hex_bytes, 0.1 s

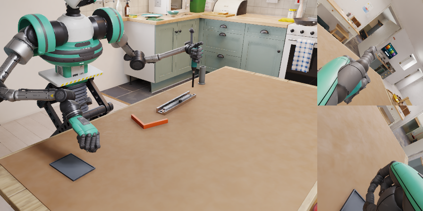R -247 595 911, -6 97 -23, 86 -7 -51, 0, tips 18 41 106, 19 53 108, 7 45 63, -11 43 56, -22 42 51. L 164 378 1530, -57 -3 -82, -82 1 57, 0, tips 65 -96 79, 21 -45 80, 5 -43 80, -11 -36 77, -29 -49 77. Base. Camera 658, 0 41 91, 100 -1 0

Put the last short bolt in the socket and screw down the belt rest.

89884A7D27AC7BA79BFFF800800800800800800800800800800800800800800800800800800800800800FFF800800800800800800800800800800800800800800800800800800
